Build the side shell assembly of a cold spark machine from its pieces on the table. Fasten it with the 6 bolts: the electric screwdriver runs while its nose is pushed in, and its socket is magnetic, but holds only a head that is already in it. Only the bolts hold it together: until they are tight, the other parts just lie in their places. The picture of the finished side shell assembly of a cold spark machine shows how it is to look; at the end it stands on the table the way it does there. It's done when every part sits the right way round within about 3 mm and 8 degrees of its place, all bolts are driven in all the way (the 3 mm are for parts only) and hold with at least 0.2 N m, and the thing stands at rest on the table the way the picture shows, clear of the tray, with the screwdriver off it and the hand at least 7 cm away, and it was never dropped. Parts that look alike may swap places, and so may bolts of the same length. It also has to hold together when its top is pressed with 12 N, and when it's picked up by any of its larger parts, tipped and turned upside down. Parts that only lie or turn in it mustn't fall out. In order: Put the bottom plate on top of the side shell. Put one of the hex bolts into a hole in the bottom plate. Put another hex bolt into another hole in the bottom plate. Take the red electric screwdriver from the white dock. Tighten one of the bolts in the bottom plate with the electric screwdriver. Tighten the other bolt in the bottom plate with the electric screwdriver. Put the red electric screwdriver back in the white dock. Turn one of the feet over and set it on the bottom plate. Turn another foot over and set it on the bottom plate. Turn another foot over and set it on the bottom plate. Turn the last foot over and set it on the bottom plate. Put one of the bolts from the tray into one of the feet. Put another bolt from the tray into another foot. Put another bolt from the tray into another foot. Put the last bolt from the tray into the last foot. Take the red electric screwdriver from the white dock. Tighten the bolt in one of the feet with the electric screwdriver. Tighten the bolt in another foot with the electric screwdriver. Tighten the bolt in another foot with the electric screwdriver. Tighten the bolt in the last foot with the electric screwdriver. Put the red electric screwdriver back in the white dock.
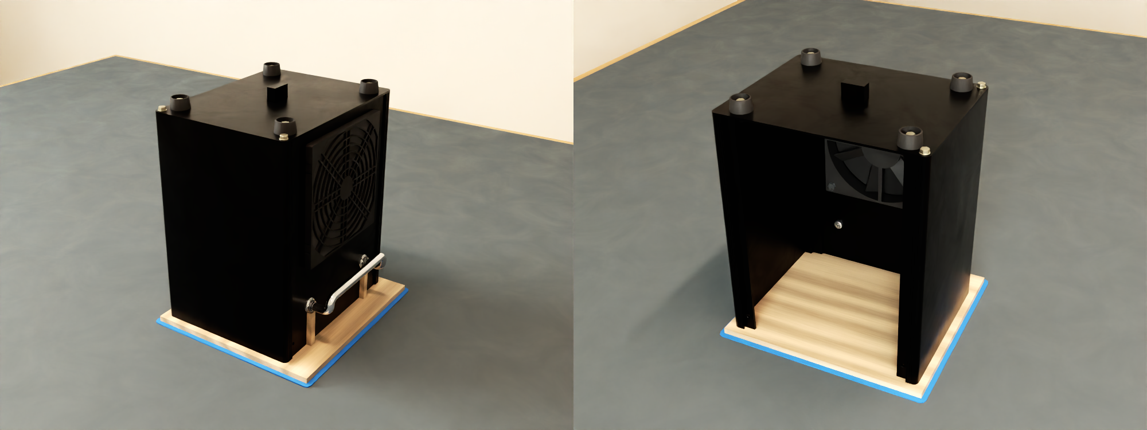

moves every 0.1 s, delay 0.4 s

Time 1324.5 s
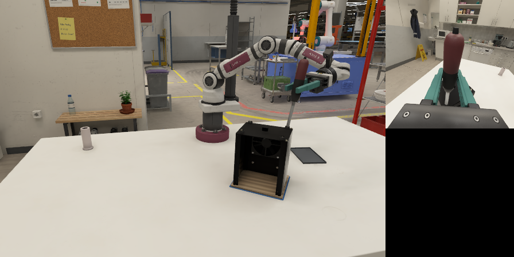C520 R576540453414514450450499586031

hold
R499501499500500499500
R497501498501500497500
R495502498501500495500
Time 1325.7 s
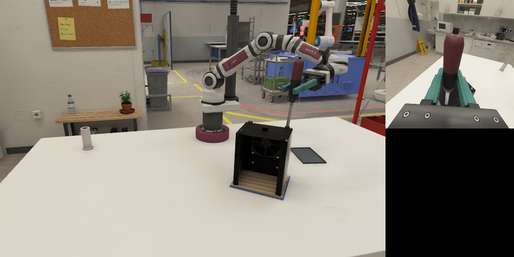C520 R572541451417526452450500586031

R500503500499500500500
R500503500
R500503500
R500504500
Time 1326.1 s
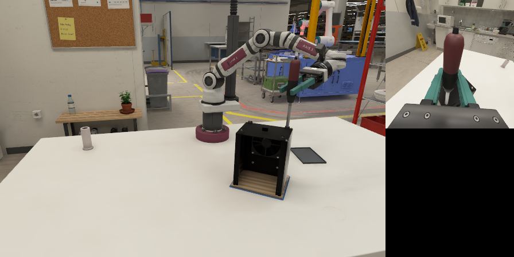C520 R571541451418530452450500586031

hold
R500504500
hold
R500504500
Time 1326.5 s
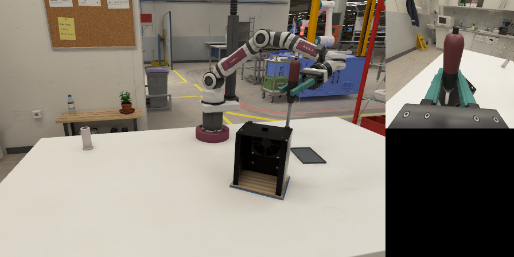C520 R571542451418530452450500586031

hold
hold
hold
hold
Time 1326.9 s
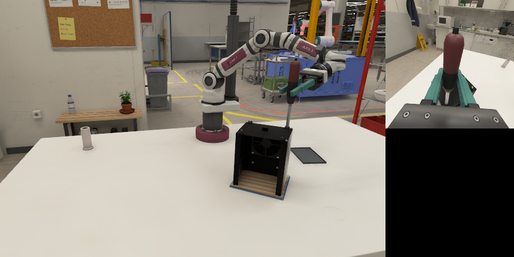C520 R571542451418530452449500586031

hold
hold
hold
hold
